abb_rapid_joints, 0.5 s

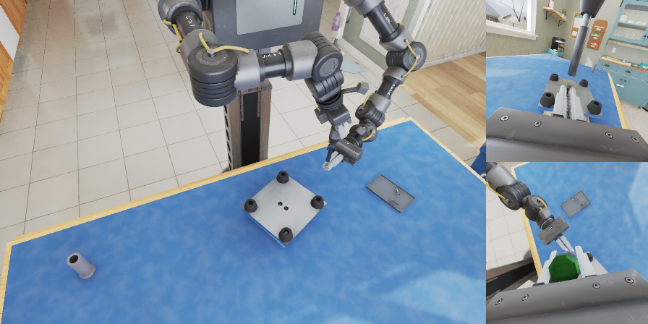R joints 84 3 -89 99 -66 -8 94, 450 103 328, 2 42 -91, 100 -3 0, 32. L joints 31 42 -92 88 24 25 -136, 446 104 159, 42 -90 -6, -91 -42 0, 4. Torso joints 897. Base. Camera 981 -349 929, -63 18 -75, 31 95 -2
T_ROB_R: MoveAbsJ [84.2,3.2,-89.3,98.7,-66.5,-8.3,94.3], vmax, fine, tool0;
T_ROB_R: g_MoveTo 32.4;
T_ROB_L: MoveAbsJ [30.7,42.1,-92.4,88.5,24.1,25.4,-136.2], vmax, fine, tool0;
T_ROB_L: g_MoveTo 4.4;
Set_torso [897.5];
Set_base [0.0,0.0,0.0];

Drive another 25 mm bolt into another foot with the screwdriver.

T_ROB_R: MoveAbsJ [83.4,3.0,-89.8,98.3,-66.0,-9.0,93.7], vmax, fine, tool0;
T_ROB_R: g_MoveTo 0.0;
T_ROB_L: g_MoveTo 5.7;
